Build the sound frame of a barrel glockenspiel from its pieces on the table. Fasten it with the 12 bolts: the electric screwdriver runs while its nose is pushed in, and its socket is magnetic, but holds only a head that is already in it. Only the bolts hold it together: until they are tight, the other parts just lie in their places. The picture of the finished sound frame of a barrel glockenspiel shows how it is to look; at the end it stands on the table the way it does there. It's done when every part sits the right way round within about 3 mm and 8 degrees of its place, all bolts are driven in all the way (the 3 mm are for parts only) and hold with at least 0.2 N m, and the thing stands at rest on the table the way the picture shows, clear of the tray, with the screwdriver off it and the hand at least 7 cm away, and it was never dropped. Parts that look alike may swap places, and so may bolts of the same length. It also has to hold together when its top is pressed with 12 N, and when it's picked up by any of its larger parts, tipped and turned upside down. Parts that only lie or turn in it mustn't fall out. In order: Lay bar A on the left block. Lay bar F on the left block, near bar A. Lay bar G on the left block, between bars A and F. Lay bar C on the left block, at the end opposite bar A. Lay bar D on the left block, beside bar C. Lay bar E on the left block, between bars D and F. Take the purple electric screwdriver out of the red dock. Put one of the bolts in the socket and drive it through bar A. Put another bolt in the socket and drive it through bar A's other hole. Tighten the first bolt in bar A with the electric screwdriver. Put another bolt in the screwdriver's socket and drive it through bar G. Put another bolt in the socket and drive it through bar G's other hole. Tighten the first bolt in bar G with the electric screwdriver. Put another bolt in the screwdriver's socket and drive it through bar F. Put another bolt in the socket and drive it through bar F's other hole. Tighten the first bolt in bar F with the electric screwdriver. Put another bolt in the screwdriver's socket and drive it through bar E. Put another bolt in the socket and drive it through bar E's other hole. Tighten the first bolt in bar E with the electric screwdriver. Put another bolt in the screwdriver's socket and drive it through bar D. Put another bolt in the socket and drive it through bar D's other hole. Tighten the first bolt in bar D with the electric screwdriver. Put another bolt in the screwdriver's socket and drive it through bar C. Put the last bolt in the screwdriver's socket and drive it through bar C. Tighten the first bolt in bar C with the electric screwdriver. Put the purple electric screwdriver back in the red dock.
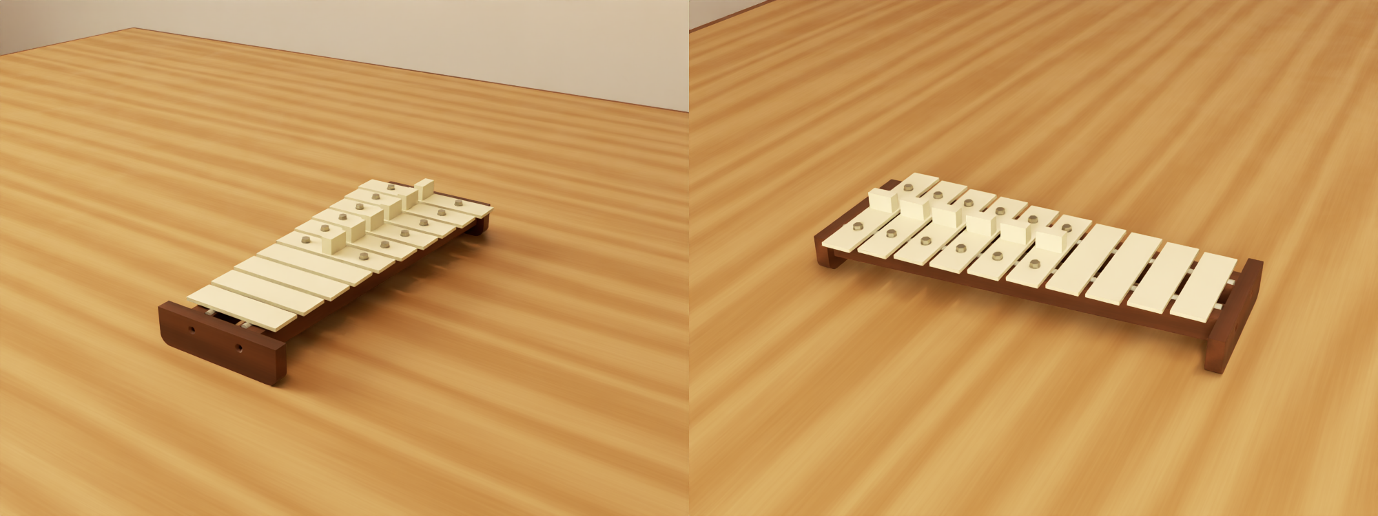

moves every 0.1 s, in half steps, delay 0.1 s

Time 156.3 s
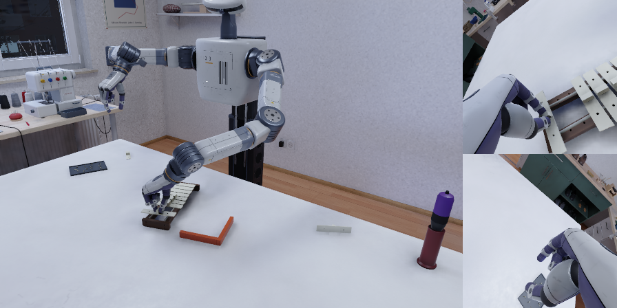C523 R388585571500600500439500421024t515520624i515573625m506544574r490540566l479539560e366547665 L443643481496600501597504476000t516461625i516443626m506455565r490458557l478459552e531586521

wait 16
Lt501490497
hold
hold
L500500500502502501500
L500504500504504502500
L499508497508504501500
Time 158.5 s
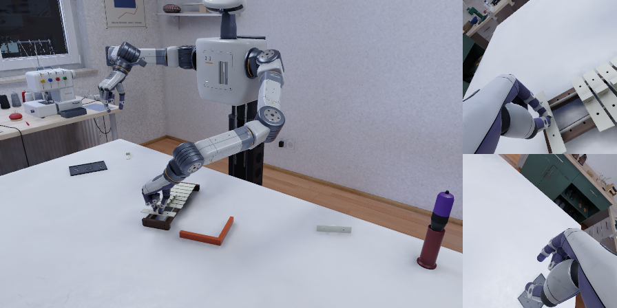C523 R388585571500600500439500421024t515520624i515573625m506544574r490540566l479539560e366547665 L443643481496600502597505475000t516461625i516443626m506455565r490458557l478459552e530586521

L498510495511506500500
L498512495511508500500
L499514497509508500500
L498512499506504501500
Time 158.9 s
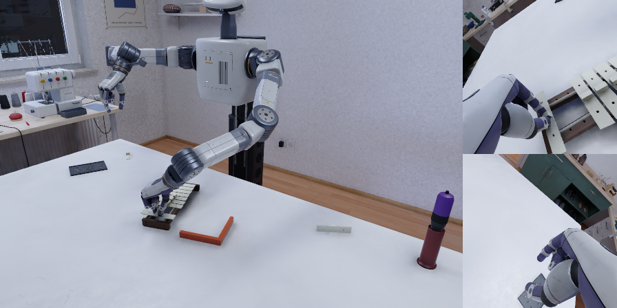C523 R388585571500600500439500421024t515520624i515573625m506544574r490540566l479539560e366547665 L443646480495599510595507471000t516461625i516443626m506455565r490458557l478459552e522585522

L498506499
L501506498
L503506499
Lt500491497
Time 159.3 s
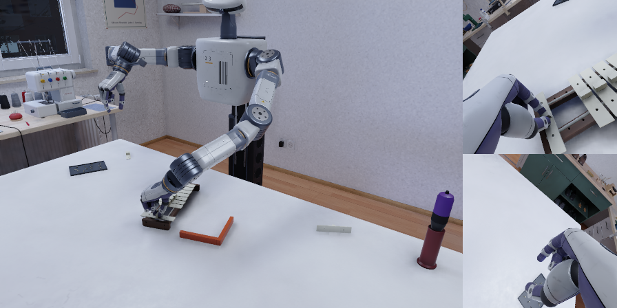C523 R388585571500600500439500421024t515520624i515573625m506544574r490540566l479539560e366547665 L443647480495599512595508470000t516461625i516443626m506455565r490458557l478459552e520585522

hold
hold
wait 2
L500506500
Li502511496
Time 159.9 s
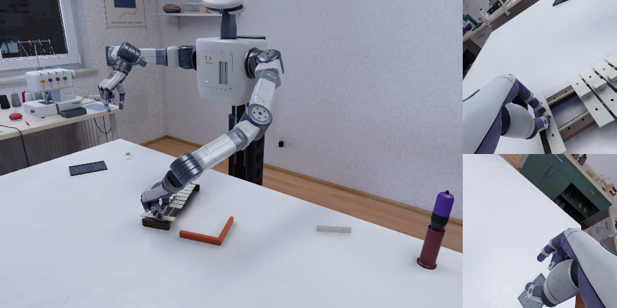C523 R388585571500600500439500421024t515520624i515573625m506544574r490540566l479539560e366547665 L443647480495599511595508470000t516461625i516443626m506455565r490458557l478459552e520585522

hold
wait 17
L502504501
L502502501
L502500501
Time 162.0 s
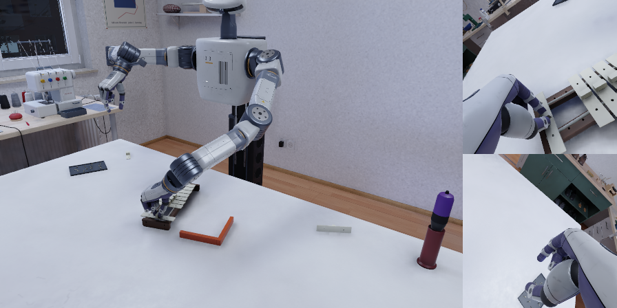C523 R388585571500600500439500421024t515520624i515573625m506544574r490540566l479539560e366547665 L443647480495599511595508470000t516461625i516443626m506455565r490458557l478459552e521585522

hold
L502500501
hold
hold
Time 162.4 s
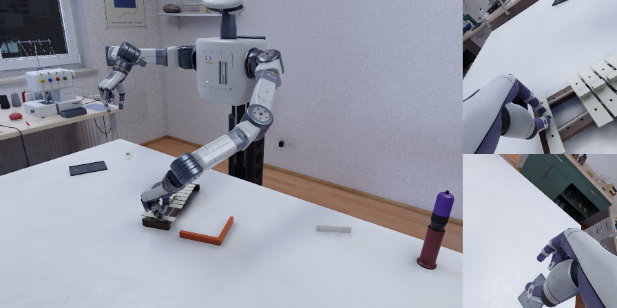C523 R388585571500600500439500421024t515520624i515573625m506544574r490540566l479539560e366547665 L443647481495599511595508470000t515461625i516443626m506455565r490458557l478459552e521585522

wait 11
Lt501491497
hold
hold
hold
hold
hold
hold
hold
hold
hold
Lt501495499i501506498
Lt500499500i500501500
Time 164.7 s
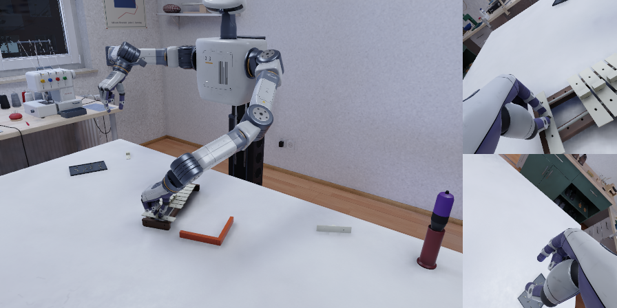C523 R388585571500600500439500421024t515520624i515573625m506544574r490540566l479539560e366547665 L443647480495599511595508470000t516461625i517443626m506455565r490458557l478459552e521585522

Lt500502500i500498500
Lt500504500i500496500
Lt500510499i499492499m500500502r500501502l500501501
Lt500510499i499492499m500501505r500501504l501502503
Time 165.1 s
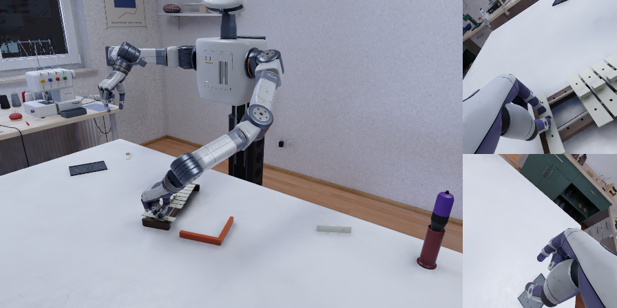C523 R388585571500600500439500421024t515520624i515573625m506544574r490540566l479539560e366547665 L443647480495599511595508470003t516465625i516439626m506455565r490458558l478459552e521585522

Lt500510499i499496499m500500504
Lt499506499i499500500m500499504l501502503
Lt499500500m500500502r500500502l500501503
Lt500497500m500500502r500500502l500500502
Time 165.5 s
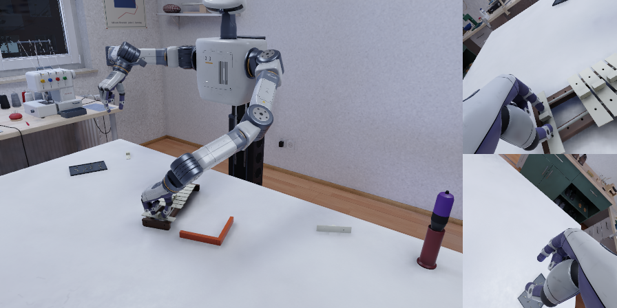C523 R388585571500600500439500421024t515520624i515573625m506544574r490540566l479539560e366547665 L443647480495599511595508470014t515474624i515435626m506455570r490459562l479462556e521585522

Li500501500m500500502r500500502l500500502
Lm500500502r500500502l500500502
Lm500500502r500500502
Lr500500502
Lm500500501l500499501
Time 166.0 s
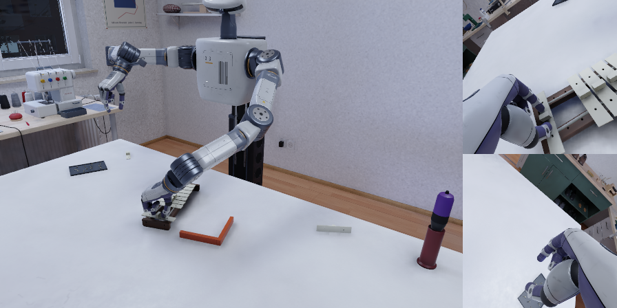C523 R388585571500600500439500421024t515520624i515573625m506544574r490540566l479539560e366547665 L443647480495599511595508470010t515471624i515436626m506456573r490459566l479461560e521585522

Lm500501501r500501501
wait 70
L503488499
L503476497502496501500
L507472494504486500500
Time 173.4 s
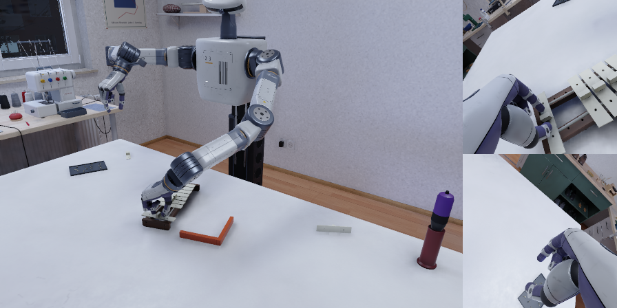C523 R388585571500600500439500421024t515520624i515573625m506544574r490540566l479539560e366547665 L443644480495599512595508471009t515471624i515436626m506457574r490460566l479461560e523585522

L511476496505476498500e543496491
L514480493505468498500
L517480492507466499500
L519480491509464500500
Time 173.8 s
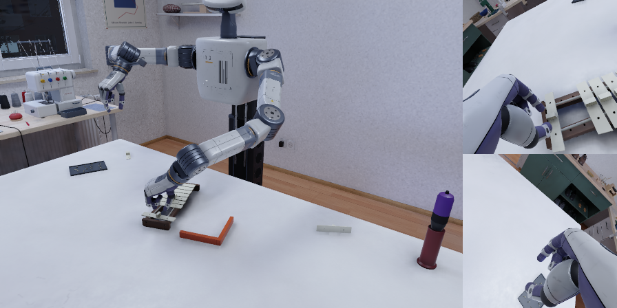C523 R388585571500600500439500421024t515520624i515573625m506544574r490540566l479539560e366546665 L446640479493599515599508493009t515471624i515436626m506457574r490460566l479461560e533585520

L519480491509464500500
L520484489509464500500
L520486489511464500500
L521486487510464502500
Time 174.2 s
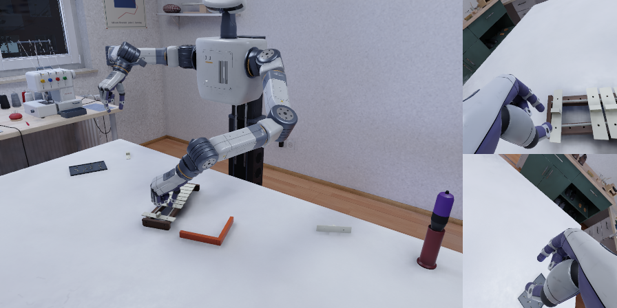C523 R388585571500600500439500421024t515520624i515573625m506544574r490540566l479539560e366546665 L450636477489597519598507520009t515471624i515436626m506457574r490460566l479461560e543585520

L523488488508464501500t500501501
L526488490508464501500
L526490490507464503500
L528492491507464503500e546488500
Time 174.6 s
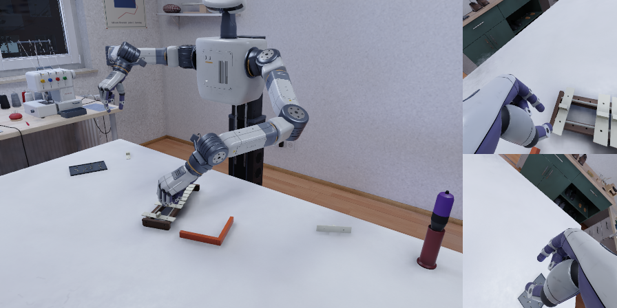C523 R388585571500600500439500421024t515520624i515573625m506544574r490540566l479539560e366546665 L455633475482596521589507546010t515472625i515436626m506457574r490460566l479461560e553584520

L528490491509464504500i500499500
L529488489509464504500
L527492488507464505500
L529492489507464505500
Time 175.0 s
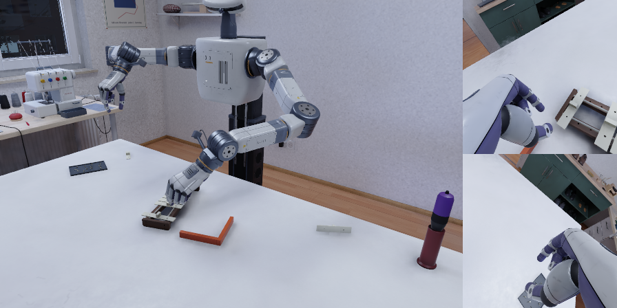C523 R388585571500600500439500421024t515520624i515573625m506544574r490540566l479539560e366547665 L461631472473594520573506568011t515472625i515435626m506457574r490460566l479461560e562582521

L528492491507464505500
L530494491507464505500
L532496492506466507500
L534496493506464507500
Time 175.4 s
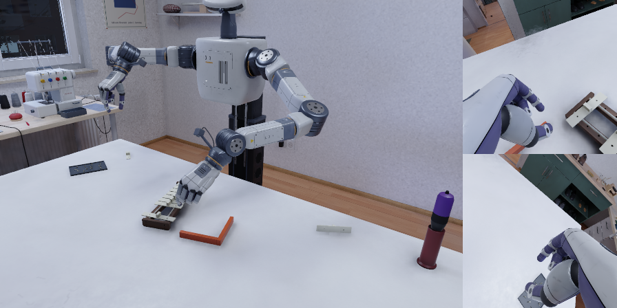C523 R388585571500600500439500421024t515520624i515573625m506544574r490540566l479539560e366547665 L467629470464592516552505585011t515472625i515435626m506457574r490460566l479461560e570581524

L533496495506464507500
L534498493506464507500
L536500494503464508500
L536498494503464508500
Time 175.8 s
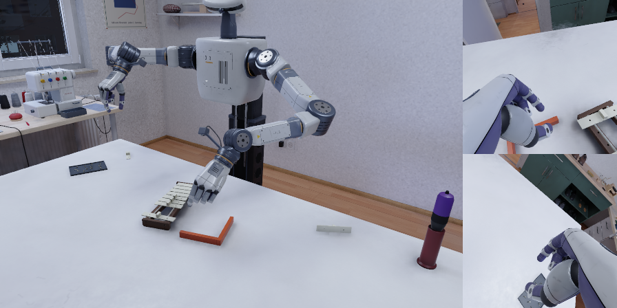C523 R388585571500600500439500421024t515520624i515573625m506544574r490540566l479539560e366547665 L474629469456589508527505596011t515472625i515435626m506457574r490460566l479461560e576582527

L537498495503464508500t500501500i500499500
L537498495503464508500e523500512
L537498495503464508500
L537498496500464509500
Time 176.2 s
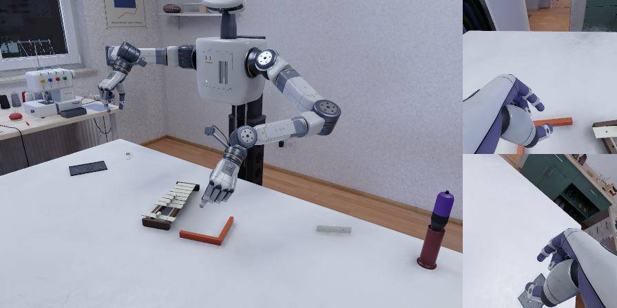C523 R388585571500600500439500421024t515520624i515573625m506544574r490540566l479539560e366547665 L482628467449586497500503600012t515472625i516434626m506457574r490460566l479461560e581582530

L537498496500464509500
L537498496499464508500
L536498498499464508500
L535498500499464508500
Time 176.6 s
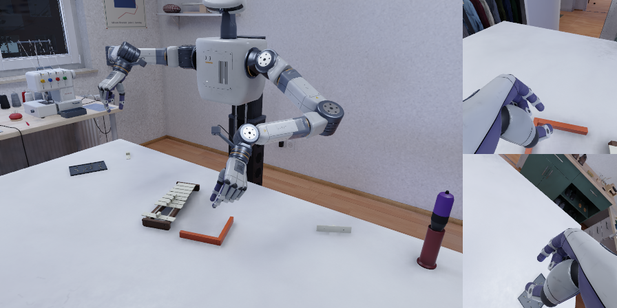C523 R388585571500600500439500421024t515520624i515573625m506544574r490540566l479539560e366547665 L490627466446583482473503596012t515473625i516434626m506457574r490460566l479461560e585584533

L537500501499464508500
L537502501497464507500
L539504500497464507500
L539504500497466507500e503508508
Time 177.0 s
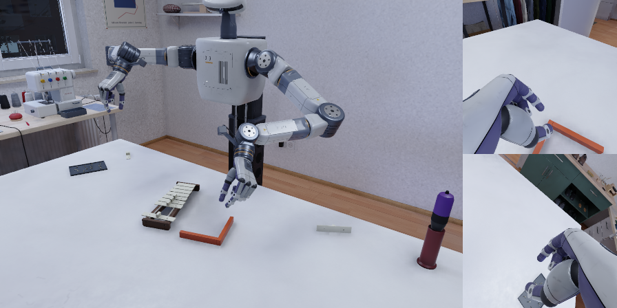C523 R388585571500600500439500421024t515520624i515573625m506544574r490540566l479539560e366547665 L498627466448579467449503586012t515473625i516434626m506457574r490460566l479461560e586587536

L539502500497464507500i500499500
L539502502495464507500
L540504502495464507500
L542506503495464507500
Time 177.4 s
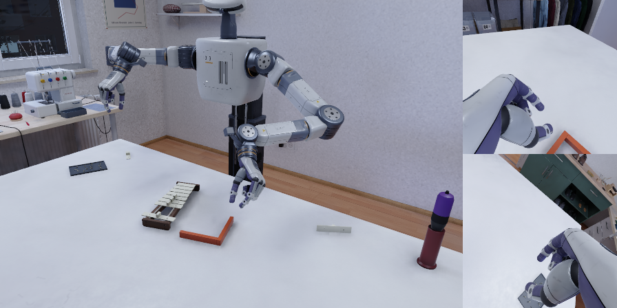C523 R388585571500600500439500421024t515520624i515573625m506544574r490540566l479539560e366547665 L507628465455575451428502569012t515472625i516434626m506457574r490460566l479461560e587590539

L542504503495464507500t500501500
L543504506494464504500e494514508
L544504504494464504500
L543504506494464504500
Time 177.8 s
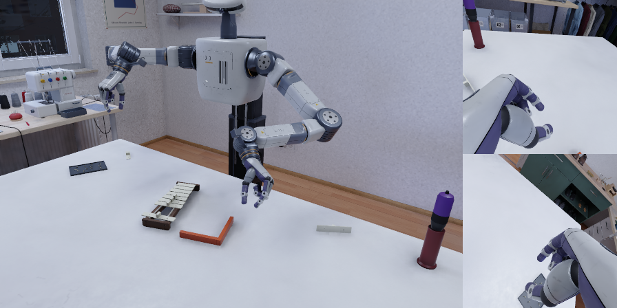C523 R388585571500600500439500421024t515520624i515573625m506544574r490540566l479539560e366546665 L517628466467571437412501547013t515473625i516434626m506457574r490460566l479461560e586593541

L544504509492464503500
L546504509492464503500
L552506510492464503500e491532525
L563508510493470501500e503540543
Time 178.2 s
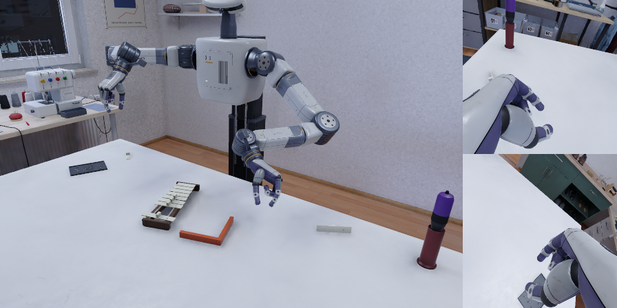C523 R388585571500600500439500421024t515520624i515573625m506544574r490540566l479539560e366546665 L528629467483566427403500522013t515473625i516433626m506457574r490460566l479461560e584598544

L577512514495478502500e517538560
L590514520497488501500e537528575
L601516524e548520589
L601518529e550516596
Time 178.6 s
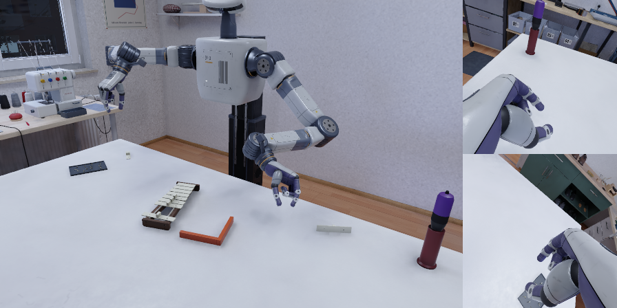C523 R388585571500600500439500421024t515520624i515573625m506544574r490540566l479539560e366546665 L547632471490565424401500512013t515473625i516434626m506457574r490460566l479461560e591605560

L600520531e547508597
L598522534e542498593
L597524538
L584528537e527494582
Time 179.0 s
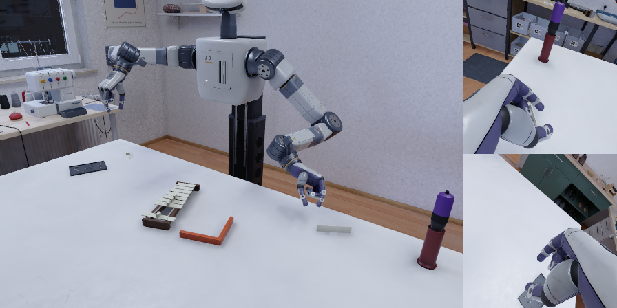C523 R388585571500600500439500421024t515520624i515573625m506544574r490540566l479539560e366546665 L568636479490564424401500513013t515473625i516433626m506457574r490460566l479461560e602604580

L570530531
L550534524
L533530514
L519526506500498500500e490510522
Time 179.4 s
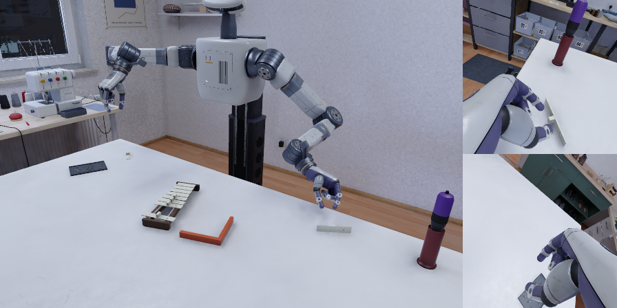C523 R388585571500600500439500421024t515520624i515573625m506544574r490540566l479539560e366547665 L580643484490564424401500513013t515473625i516433626m506457574r490460566l479461560e604603592

L510522502
L503514499e482520512
L498508499e482520512
hold
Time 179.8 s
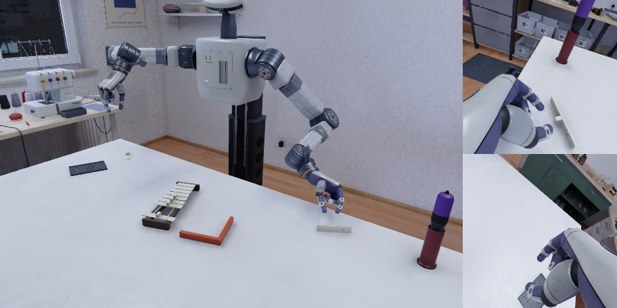C523 R388585571500600500439500421024t515520624i515573625m506544574r490540566l479539560e366547665 L581646484491564424401500512013t515473625i516433626m506457574r490460566l479461560e601607595

hold
hold
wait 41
L502502496
L502506490
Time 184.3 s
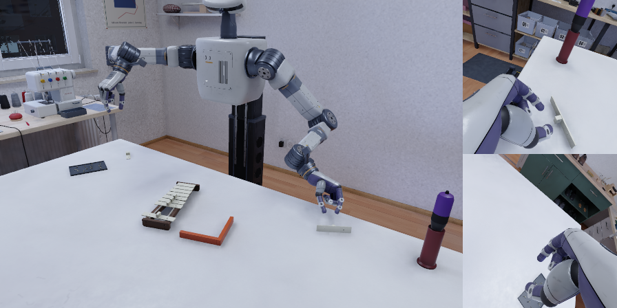C523 R388585571500600500439500421024t515520624i515573625m506544574r490540566l479539560e366546665 L581647484491564424401500512013t515473625i516433626m506457574r490460566l479461560e601607595

L501512483
L499518478500498500500
L499522473
L498522475500498500500
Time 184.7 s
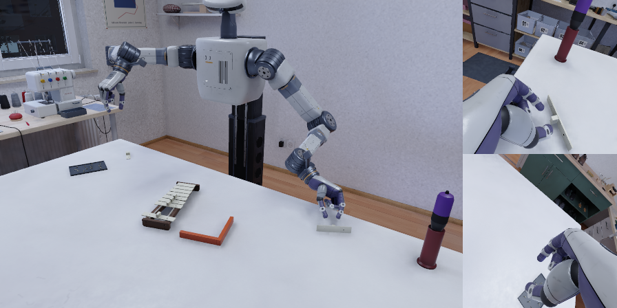C523 R388585571500600500439500421024t515520624i515573625m506544574r490540566l479539560e366546665 L581650479492564424401500511013t515473625i516433626m506457574r490460566l479461560e598609591

L497518477
L497516481
L497512486
L500508489
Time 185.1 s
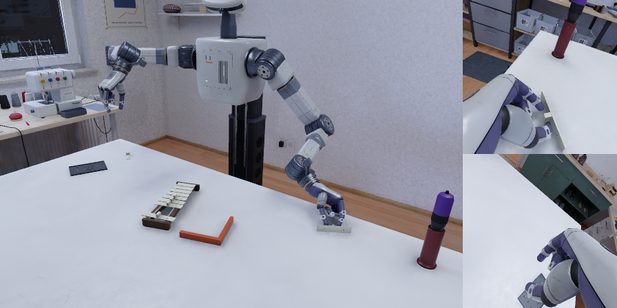C523 R388585571500600500439500421024t515520624i515573625m506544574r490540566l479539560e366546665 L581654475492564424401500510013t515473625i516433626m506457574r490460566l479461560e595611587

L501506494
L500504496
hold
hold
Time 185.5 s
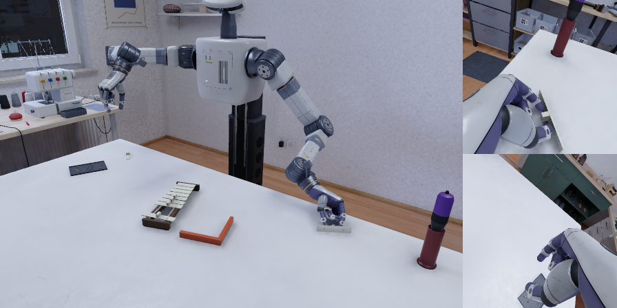C523 R388585571500600500439500421024t515520624i515573625m506544574r490540566l479539560e366546665 L581654474492564424401500510013t515473625i516433626m506457574r490460566l479461560e595612587

Lt500493500i500505500
hold
Li500506500
Lt500494500i500506500
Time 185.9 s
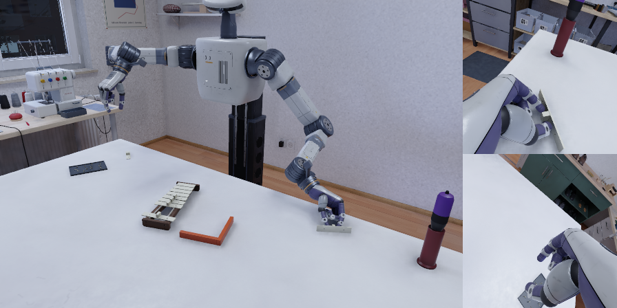C523 R388585571500600500439500421024t515520624i515573625m506544574r490540566l479539560e366546665 L581654474492564424401500510005t515467625i516438626m506457574r490460566l479461560e595612587

Lt500494500i500506500
Lt500494500i501506500
Lt500494500i500504500
Lt500496499i501504499
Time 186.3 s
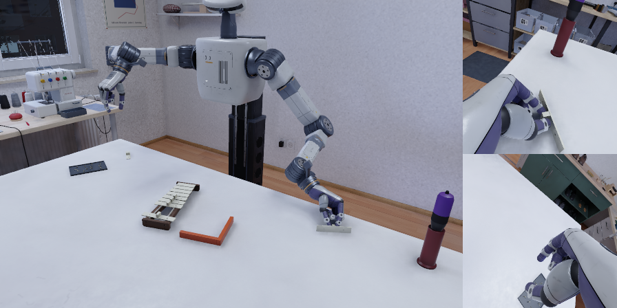C523 R388585571500600500439500421024t515520624i515573625m506544574r490540566l479539560e366546665 L581654474492564424401500510000t515463625i516443626m506457574r490460566l479461560e595612587

Lt500492497i501508497m500500498r500499498l500500498
Lt501492496i502509496m500500497r500500497
L501500498t501490497i502511497m500500497l501500497
Lm500500497r500500497
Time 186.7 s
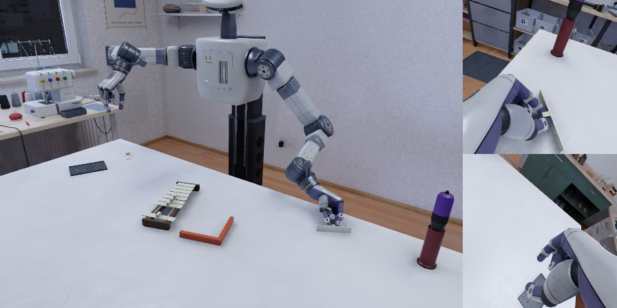C523 R388585571500600500439500421024t515520624i515573625m506544574r490540566l479539560e366546665 L581655474492564424401500510000t515462625i516444626m506457571r490460563l479461558e595612587

Lm500500497r500500497l501499498
Lm500500497l500500498
Lm500500497r500500497l500500498
Lm500500497l500500498
Lr500499498l500499498
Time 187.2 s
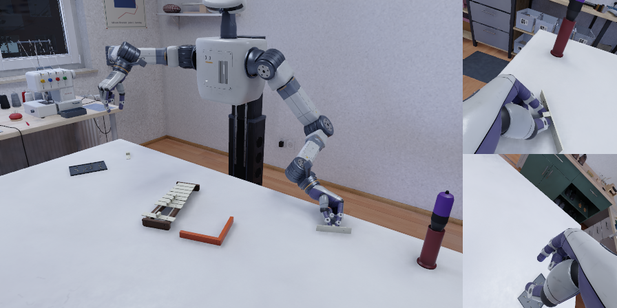C523 R388585571500600500439500421024t515520624i515573625m506544574r490540566l479539560e366546665 L581654474492564424401500510000t515462625i517444626m506457567r490460560l479460554e595612586

Lm500499498l500499498
L500500500504500500500r500499499
L499498497510500498500r499499499l500499499
L500494496519500497500e511486474
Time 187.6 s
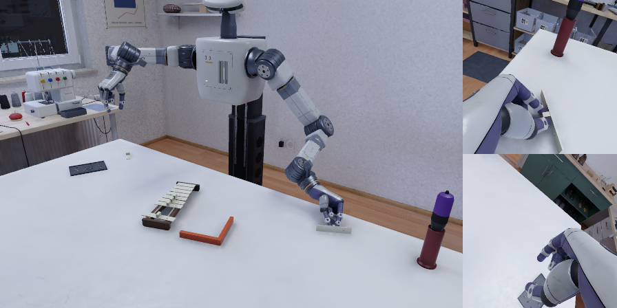C523 R388585571500600500439500421024t515520624i515573625m506544574r490540566l479539560e366546665 L581654474492567426401500510000t515462625i517444626m506456565r490459558l479459553e595611585

L500494496525500498500r500499499
L499494493529500498500
L498494490532500497500t502490497
L498494490535500496500
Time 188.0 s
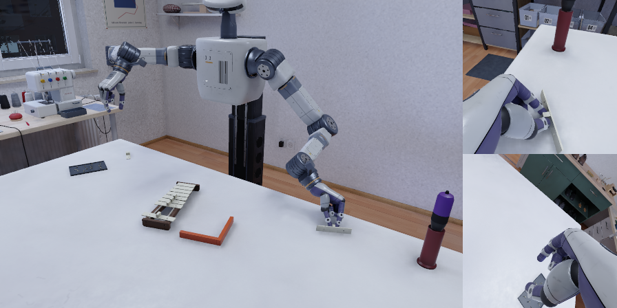C523 R388585571500600500439500421024t515520624i515573625m506544574r490540566l479539560e366546665 L581654473494581441401500510000t515462625i517444626m506456565r490458557l478458552e596608577

L499494488537500496500e498482445
L499496488537500496500
L499496488535500496500
L499496488535500496500
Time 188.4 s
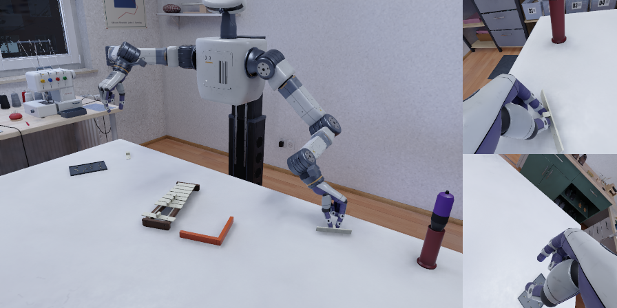C523 R388585571500600500439500421024t515520624i515573625m506544574r490540566l479539560e366547665 L581653472496593464401500510000t515462625i517444626m506456565r490458557l478458552e595605566

L500498489537500496500
L500498489537500496500
L499500488535500496500
L499502488528500497500
